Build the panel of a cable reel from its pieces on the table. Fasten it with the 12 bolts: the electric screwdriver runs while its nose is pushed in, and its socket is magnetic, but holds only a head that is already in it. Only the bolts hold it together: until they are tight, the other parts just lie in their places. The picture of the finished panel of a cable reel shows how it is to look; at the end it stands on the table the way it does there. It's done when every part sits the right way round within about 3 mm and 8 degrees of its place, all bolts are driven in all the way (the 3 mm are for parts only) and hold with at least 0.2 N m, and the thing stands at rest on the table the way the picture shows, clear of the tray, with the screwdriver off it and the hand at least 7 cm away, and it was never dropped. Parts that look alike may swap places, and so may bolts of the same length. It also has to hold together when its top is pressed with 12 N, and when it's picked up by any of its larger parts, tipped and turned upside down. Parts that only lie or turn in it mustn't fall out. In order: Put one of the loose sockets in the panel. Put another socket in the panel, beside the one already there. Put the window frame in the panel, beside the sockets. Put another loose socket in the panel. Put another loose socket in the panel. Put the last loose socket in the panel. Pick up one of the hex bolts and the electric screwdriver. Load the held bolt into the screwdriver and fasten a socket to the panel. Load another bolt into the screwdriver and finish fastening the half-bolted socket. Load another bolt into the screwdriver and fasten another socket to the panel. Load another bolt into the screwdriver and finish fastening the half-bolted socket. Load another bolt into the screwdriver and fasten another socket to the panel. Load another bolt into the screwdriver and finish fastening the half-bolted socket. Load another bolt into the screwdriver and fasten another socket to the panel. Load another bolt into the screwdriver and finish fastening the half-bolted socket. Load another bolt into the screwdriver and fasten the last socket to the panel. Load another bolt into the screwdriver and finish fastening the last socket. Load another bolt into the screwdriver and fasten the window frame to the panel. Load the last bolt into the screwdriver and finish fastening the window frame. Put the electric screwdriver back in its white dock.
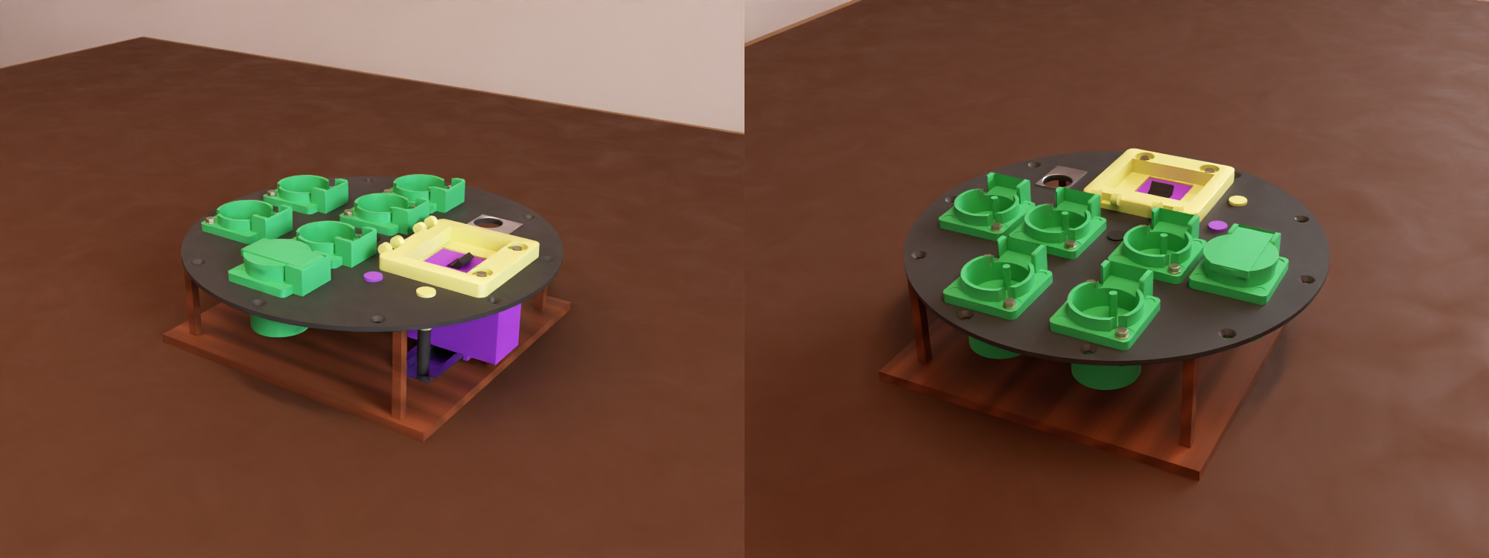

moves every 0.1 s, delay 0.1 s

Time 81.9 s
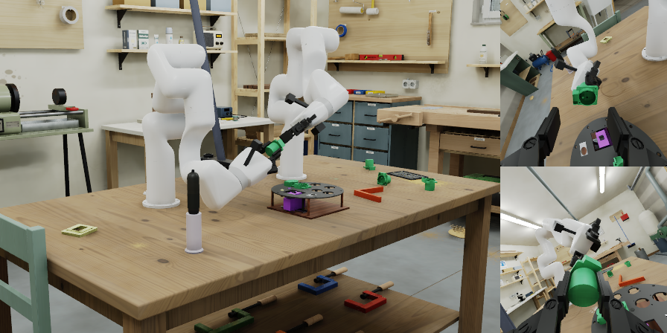C511 R517576715565458563576546453034e450506700 L531566727435542437455545577066e553488853

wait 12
L499501499
L496504496
L492507493499500501500
L489509490
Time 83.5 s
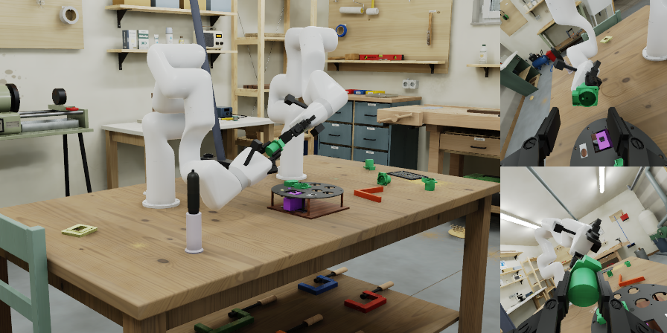C511 R517576715565458563576546453034e450506700 L530567726434542437455545577066e552487852

L488509489499500501500
L488508490
L491507492
L493505493
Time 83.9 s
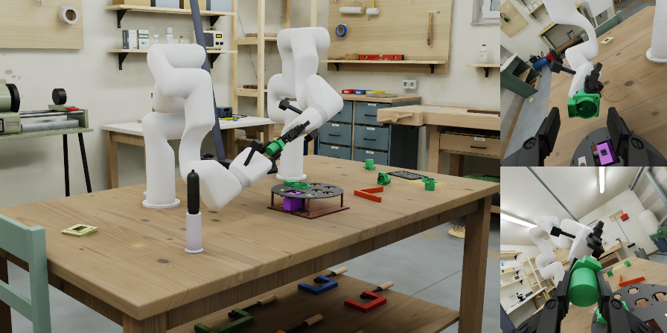C511 R517576715565458563576546453034e450506700 L525571722434540437455546577066e543488845

L495504494
L498501497
L499501499
L499500500500500500460
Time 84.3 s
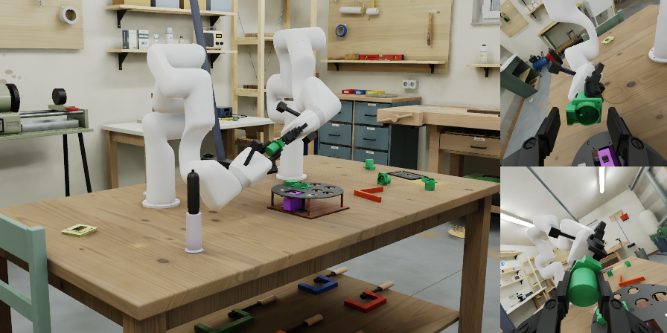C511 R517576715565458563576546453034e450506700 L523572720434540437454546576066e540489841

L499500500500500500460
L500500500500500500460
L500500500500500500460
L500500500500500500460
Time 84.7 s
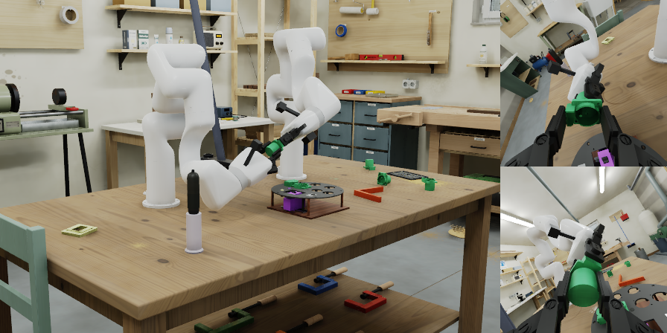C511 R517576715565458563576546453034e450506700 L523572720434540437454546576046e539489841

L500500500500500500490
L500500500500500500490
L500500500500500500490
hold
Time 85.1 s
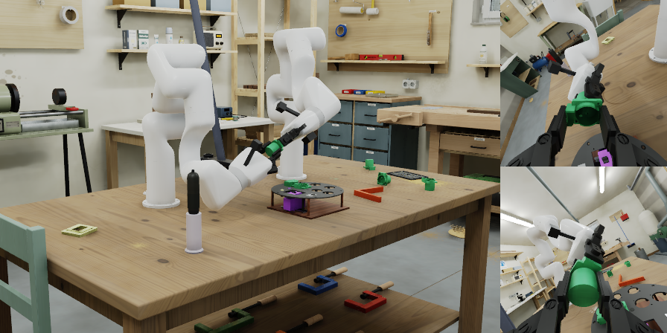C511 R517576715565458563576546453034e450506700 L523572719434540437454546576046e539489841

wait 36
R500500500500500500517
hold
hold
hold
hold
hold
hold
hold
hold
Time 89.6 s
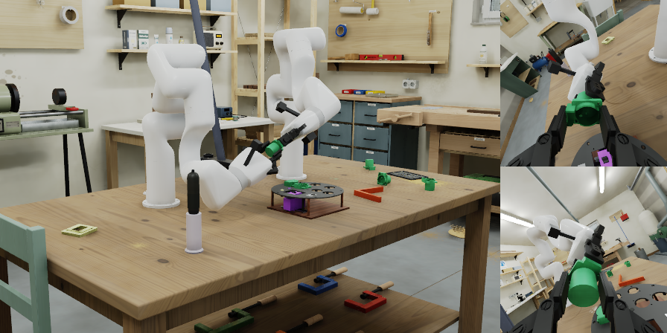C511 R517576715565458563576546453046e450506700 L523572720434540437454546576046e539489841

hold
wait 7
R498501498
R496502496
R493505493 L501499501
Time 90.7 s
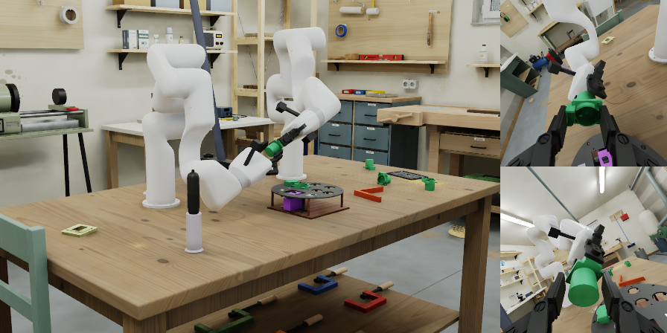C511 R517577715565458564576546453052e450506700 L523572719434540437454546576046e539489841

R491507491 L502499503
R487509487 L504498505
R484509485501501502500 L505496507500501499500
R478510484502502505500 L504494510501502497500
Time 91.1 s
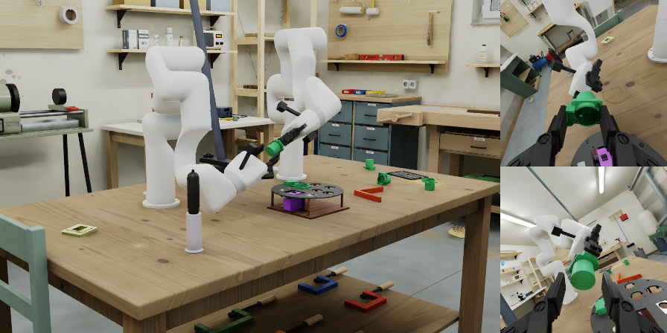C511 R513579711565458563575546453052e449508697 L524572721434540437454546577046e541488843

R472511485504503509537 L501495513502504495500
R467511485507504514500 L496495516503507492500
R462512483509506519500 L495494518504509489500
R458513483511507522500 L495495517504510487500
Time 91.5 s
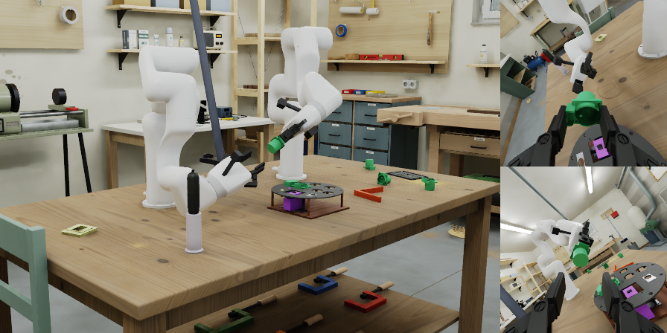C511 R501584704573463557566559453053e444508695 L524570726433547442463547580046e549487849

R455512483512508524500 L496498517505512485500
R453512484512508525500 L497500517505513484500
R452513483512508525500 L499501516505514483500
R453513484512507524500 L502504513506514483500
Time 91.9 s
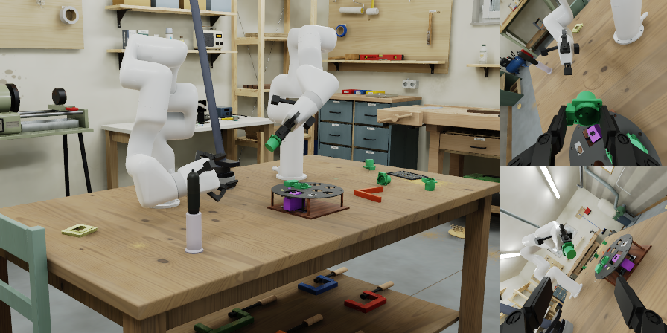C511 R482589697589483543535585460088e434501701 L523569734437564456487547587046e554488856

R452512485512508525500 L506506511507514483500
R453512486512507525500 L510508507507514482500
R451513484512508526500 L512509505506515482500
R453513485511507525500 L515510500506514482500
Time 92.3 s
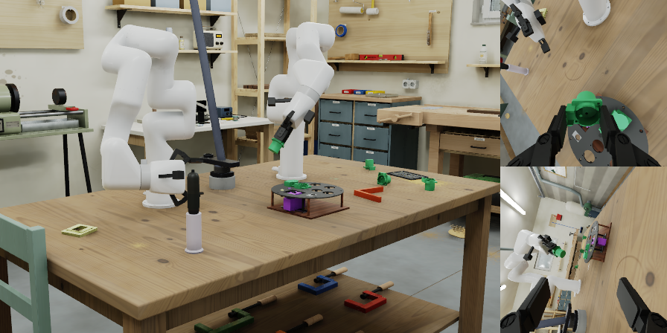C511 R461595691595510530497597476089e426494711 L525571739449582474517539591046e552487855

R454513484511507525500 L518512497506514483500
R452514484512507526500 L521514494506515482500
R450514484512507526500 L526515491506514482500
R451513486512507526500 L527517487506513482500
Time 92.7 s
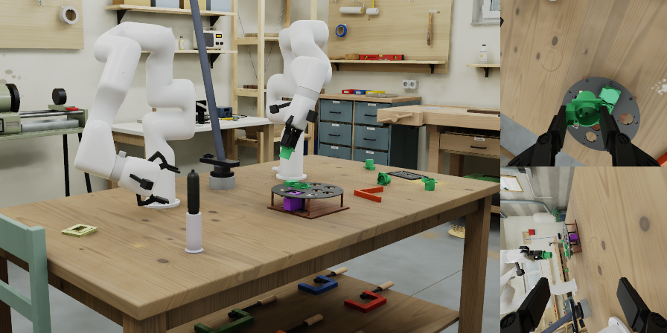C511 R440601685589540524460592496089e421490721 L533576738468594491545524586046e544488846

R452512485511507526500 L529518485506513483500
R451513484512507526500 L528520484505513484500e473514466
R451514484512507526500 L528520484504511486500
R452514484512507526500e509505484 L522521487503509489500
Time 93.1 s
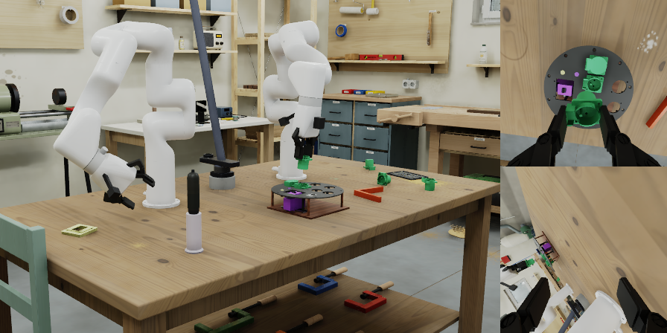C511 R419606679572565524430569518089e420490723 L545584732492600503564503577046e533493831

R452512483512507526500 L518522490502507491500
R453511484512506525500 L510520494501504495500
R452512485512506525500 L504516496500502498500
R457511487511506523500 L502511498500500499500
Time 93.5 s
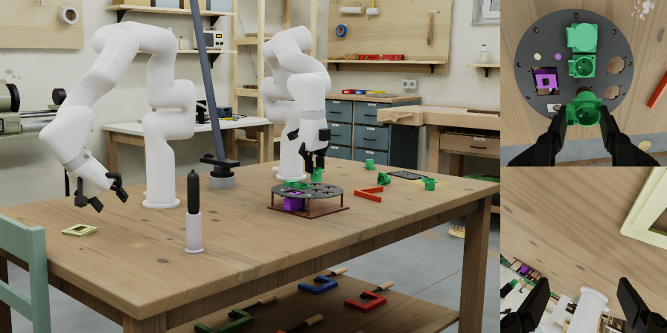C511 R398611673547583530414535538089e424492715 L552593727505600507572491569046e527498822

R464508489509505520500 L500509499
R475506492507503514500 L499505499
R484505493504502509500
R492503496502501505500
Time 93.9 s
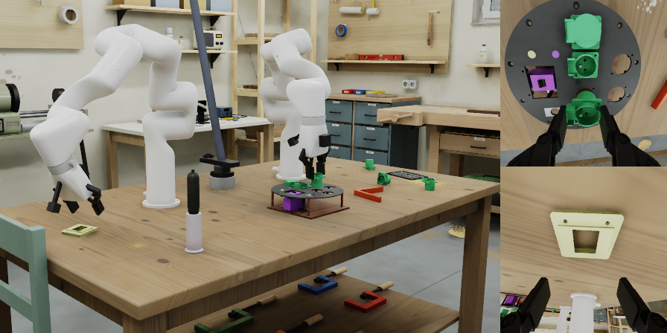C511 R382615668526588539412505548089e428498704 L553597727506600507572491569046e526499820

R497501498501500503500
hold
hold
hold
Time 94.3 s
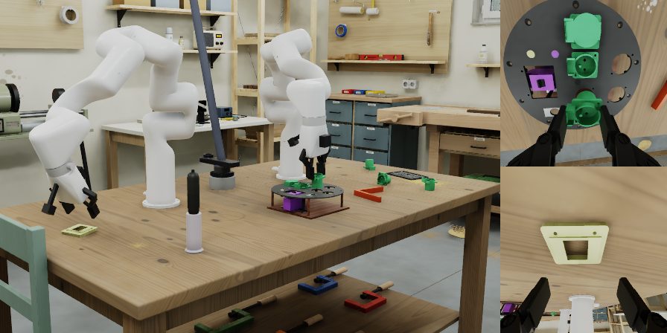C511 R380616667522588541413499549089e429499702 L553597727506600507572491569046e527499820

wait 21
L500502500
L500504500
L500505500
L500505500
